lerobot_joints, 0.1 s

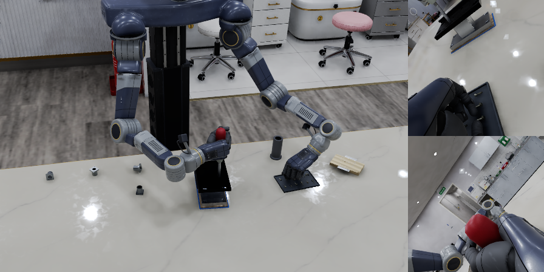R joints 23 29 -43 67 117 -87 -4, 400 32 238, -77 64 8, 64 76 10, 0, tips 35 62 104, 20 35 71, 5 36 69, -9 32 63, -22 31 60. L joints 45 40 -39 52 64 -94 -103, 484 292 6, 1 -7 -100, -5 100 -7, 0, tips 17 -36 106, 18 -58 108, 6 -44 74, -10 -40 66, -21 -39 59. Torso joints 592. Base. Camera 1615 -572 1149, -75 33 -57, 38 92 2
{"right_j1.pos": 22.7, "right_j2.pos": 29.1, "right_j3.pos": -43.0, "right_j4.pos": 66.5, "right_j5.pos": 116.7, "right_j6.pos": -87.5, "right_j7.pos": -3.6, "right_grip.pos": 0, "right_thumb_x.pos": 35.4, "right_thumb_y.pos": 61.6, "right_thumb_z.pos": 103.6, "right_index_x.pos": 19.7, "right_index_y.pos": 35.1, "right_index_z.pos": 71.1, "right_middle_x.pos": 5.3, "right_middle_y.pos": 36.0, "right_middle_z.pos": 68.8, "right_ring_x.pos": -9.2, "right_ring_y.pos": 32.3, "right_ring_z.pos": 63.5, "right_little_x.pos": -21.7, "right_little_y.pos": 31.2, "right_little_z.pos": 60.5, "left_j1.pos": 45.3, "left_j2.pos": 39.8, "left_j3.pos": -39.1, "left_j4.pos": 52.0, "left_j5.pos": 63.6, "left_j6.pos": -94.2, "left_j7.pos": -102.7, "left_grip.pos": 0, "left_thumb_x.pos": 17.4, "left_thumb_y.pos": -35.6, "left_thumb_z.pos": 106.5, "left_index_x.pos": 18.4, "left_index_y.pos": -58.4, "left_index_z.pos": 108.0, "left_middle_x.pos": 6.3, "left_middle_y.pos": -43.8, "left_middle_z.pos": 74.3, "left_ring_x.pos": -9.8, "left_ring_y.pos": -40.4, "left_ring_z.pos": 65.9, "left_little_x.pos": -21.3, "left_little_y.pos": -39.1, "left_little_z.pos": 59.4, "t1.pos": 591.7, "forward.pos": 0.0, "left.pos": 0.0, "turn_left.pos": 0.0}

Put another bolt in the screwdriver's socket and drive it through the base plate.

{"right_j1.pos": 22.4, "right_j2.pos": 28.8, "right_j3.pos": -43.0, "right_j4.pos": 65.3, "right_j5.pos": 117.0, "right_j6.pos": -87.7, "right_j7.pos": -3.9, "right_grip.pos": 0, "right_thumb_x.pos": 34.1, "right_thumb_y.pos": 64.4, "right_thumb_z.pos": 102.7, "right_index_x.pos": 20.7, "right_index_y.pos": 46.1, "right_index_z.pos": 57.1, "right_middle_x.pos": 5.1, "right_middle_y.pos": 43.6, "right_middle_z.pos": 59.2, "right_ring_x.pos": -10.2, "right_ring_y.pos": 41.1, "right_ring_z.pos": 55.3, "right_little_x.pos": -21.9, "right_little_y.pos": 40.2, "right_little_z.pos": 46.6, "left_j1.pos": 45.0, "left_j2.pos": 39.9, "left_j3.pos": -39.1, "left_j4.pos": 51.1, "left_j5.pos": 63.6, "left_j6.pos": -93.7, "left_j7.pos": -103.2, "left_grip.pos": 0, "left_thumb_x.pos": 17.3, "left_thumb_y.pos": -35.7, "left_thumb_z.pos": 106.5, "left_index_x.pos": 18.0, "left_index_y.pos": -57.7, "left_index_z.pos": 108.1, "left_middle_x.pos": 6.3, "left_middle_y.pos": -43.8, "left_middle_z.pos": 74.4, "left_ring_x.pos": -9.9, "left_ring_y.pos": -40.5, "left_ring_z.pos": 65.8, "left_little_x.pos": -21.2, "left_little_y.pos": -39.3, "left_little_z.pos": 59.3, "t1.pos": 591.3, "forward.pos": 0.0, "left.pos": 0.0, "turn_left.pos": 0.0}
